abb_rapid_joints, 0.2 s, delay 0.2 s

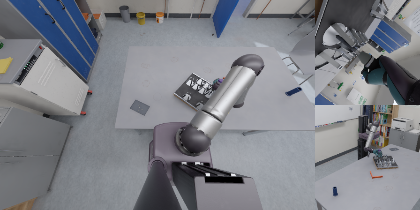R joints 38 69 -23 93 -66 -93 -66, 539 -317 165, 96 -27 -11, 25 96 -13, 0, tips 35 64 103, 20 37 68, 6 36 68, -9 32 64, -22 31 61. Torso joints 743. Base. Camera 2 153 846, 41 1 -91, 1 -100 0
MoveAbsJ [37.8,69.0,-23.0,92.8,-65.8,-92.6,-66.1], vmax, fine, tool0;
g_MoveTo 0.0;
Set_thumb [35.0,63.7,102.7];
Set_index [19.8,37.0,68.3];
Set_middle [5.6,35.5,68.2];
Set_ring [-9.1,31.8,63.8];
Set_little [-21.7,30.7,61.3];
Set_torso [743.4];
Set_base [0.0,0.0,0.0];

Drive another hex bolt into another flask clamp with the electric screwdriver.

MoveAbsJ [38.0,69.6,-22.7,92.3,-65.5,-92.8,-66.4], vmax, fine, tool0;
Set_thumb [33.9,66.0,101.3];
Set_index [20.0,44.0,56.6];
Set_middle [5.0,44.5,61.0];
Set_ring [-9.9,41.5,55.0];
Set_little [-21.0,39.3,48.5];
Set_base [0.0,-0.1,0.0];
